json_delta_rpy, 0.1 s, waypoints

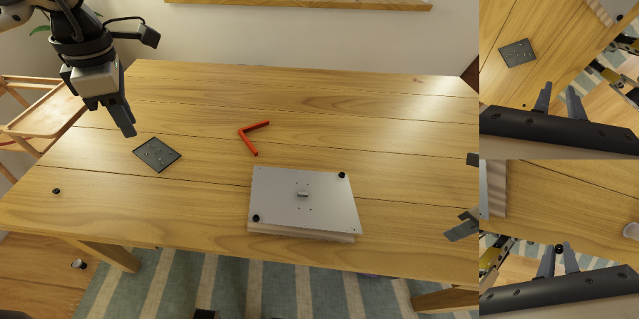R 312 -415 120, 0 0 -100, 45 -89 0, 16. L 390 239 284, 0 0 -100, -90 -44 0, 27. Base. Head 5 50. Camera 117 7 533, 64 6 -77, 10 -100 0

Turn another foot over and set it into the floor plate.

{"right": {"position": {"x": 23.8, "y": 19.3, "z": -0.7}, "rotation": {"roll": -0.2, "pitch": 0.0, "yaw": 1.6}, "grip": 0.00}, "left": {"position": {"x": -14.8, "y": 22.9, "z": -0.7}, "rotation": {"roll": 0.0, "pitch": 0.0, "yaw": 3.3}}, "base": {"forward": 0.0, "left": 0.0, "turn_left": -1.6}, "head": {"pan": -0.5, "tilt": -0.5}}
